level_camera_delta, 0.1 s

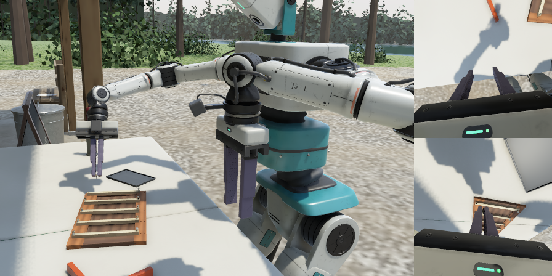R -337 425 1134, 9 84 -54, 98 1 18, 6. L 67 319 690, 0 100 0, -37 0 93, 56. Base. Camera 1257, 1 26 97, 100 -2 0

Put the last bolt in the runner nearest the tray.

R484516480480502495494 L500500500
